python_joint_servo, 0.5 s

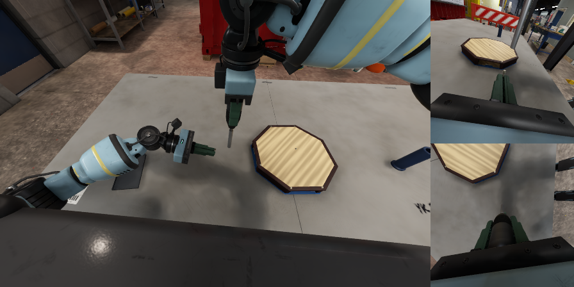R joints 130 15 -83 96 -77 99 -8, 455 -16 295, 0 0 -100, -100 0 0, 36. L joints 64 42 -55 102 -61 45 -71, 462 43 106, 0 -96 -26, -100 -1 2, 2. Torso joints 401. Base. Head 5 54. Camera 189 6 536, 58 5 -81, 9 -100 0
right.servo_j([2.267, 0.268, -1.450, 1.674, -1.338, 1.724, -0.137])
right.gripper.move(0.036)
left.servo_j([1.114, 0.732, -0.968, 1.785, -1.066, 0.787, -1.235])
left.gripper.move(0.002)
torso.move(0.401)
base.move(0.000, 0.000, 0.000)
head.move(0.086, 0.944)

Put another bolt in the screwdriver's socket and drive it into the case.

right.servo_j([2.257, 0.213, -1.458, 1.618, -1.358, 1.712, -0.143])
right.gripper.move(0.000)
left.servo_j([1.049, 0.634, -0.922, 1.738, -1.008, 0.765, -1.347])
left.gripper.move(0.000)
